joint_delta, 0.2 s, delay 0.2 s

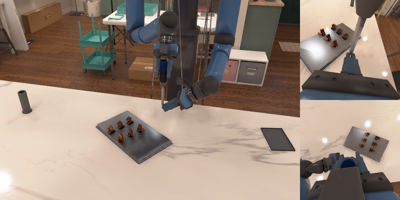R joints -45 -8 130 -21 -97 38, 391 -17 268, 52 1 -85, 0 -100 -2, 35. L joints -8 -7 87 55 -78 86, 380 -3 101, 1 -81 -59, -100 -1 -1, 3. Torso joints 785. Camera 1369 166 747, -83 -20 -52, -24 97 0

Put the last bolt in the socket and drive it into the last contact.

R501499498501503501465 L546527380648478370503
